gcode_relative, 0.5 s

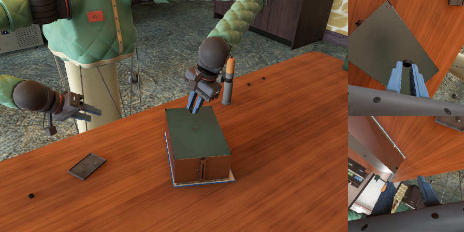R 616 -274 203, 0 79 -62, -63 -48 -61, 44. L 801 -4 234, -24 -13 -96, -95 -17 26, 16. Camera 1476 -539 791, -68 46 -57, 56 83 0

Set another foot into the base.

T1 G91 G1 X15.4 Y-102.1 Z-56.9 A-21.0 B-1.7 C3.7 S43.8
T2 G91 G1 X102.3 Y10.7 Z-34.6 A26.6 B-5.2 C-12.0 S12.8
